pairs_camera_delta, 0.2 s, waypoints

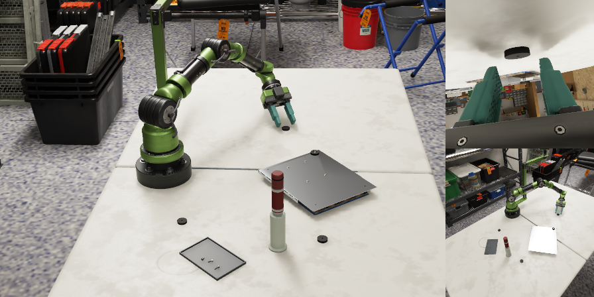R 215 -94 2261, 30 86 -41, 94 -19 29, 44. Camera 1019, -4 -88 -47

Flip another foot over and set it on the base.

position x=+1 y=+8 z=+4 rotation rx=+0.1 ry=+0.0 rz=-0.1 grip=-4
